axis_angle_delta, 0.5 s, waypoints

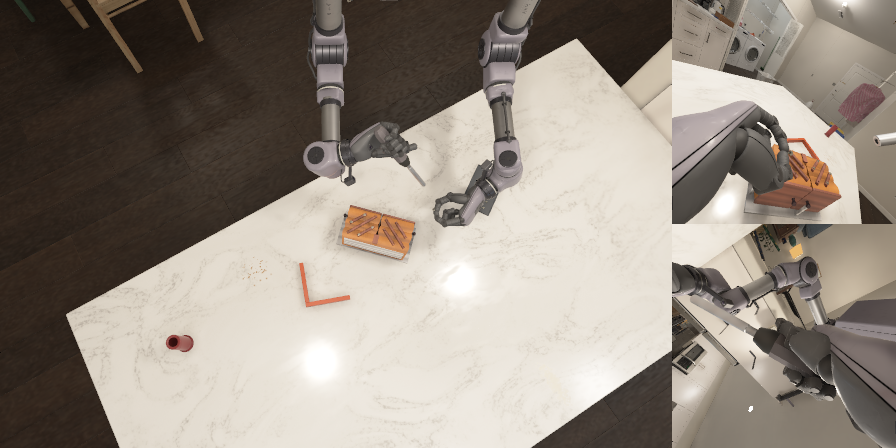R 373 -43 418, 55 70 46, -79 61 2, 0, tips 63 97 78, 20 33 77, 5 29 63, -10 28 60, -27 40 71. L 437 49 187, -6 -93 -36, -100 7 0, 0, tips 16 -41 108, 21 -52 109, 5 -44 68, -12 -42 60, -27 -39 54. Base. Camera 820 -215 1358, -29 0 -96, 2 100 0

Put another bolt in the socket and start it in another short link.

right position: 0.8 2.3 -2.0; rotation: -0.87 -0.14 -0.47 4.8; thumb: 0.1 -0.2 0.2; index: 0.0 0.0 -0.5; middle: 0.0 0.2 -0.4; ring: 0.0 0.2 -0.3; little: 0.0 0.0 -0.1
left position: -0.1 -0.1 0.4; rotation: -0.43 -0.19 0.88 3.9; thumb: 0.1 -0.2 0.0; index: 0.0 0.4 -0.3; middle: 0.0 0.0 0.0; ring: 0.0 0.0 0.0; little: 0.0 0.0 0.0
